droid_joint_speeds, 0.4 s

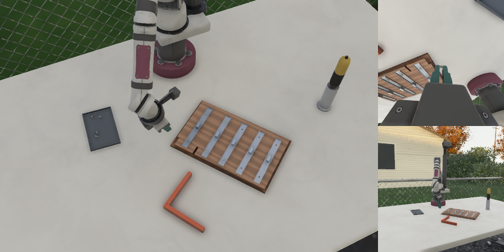R joints 33 42 101 -9 69 23, 296 -146 65, -22 32 -92, -97 -17 18, 7. Camera 942 -367 1071, -51 23 -83, 42 91 0

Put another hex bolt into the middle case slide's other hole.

[-0.77, -0.34, 0.47, 0.02, -0.60, 0.59, 0.91]
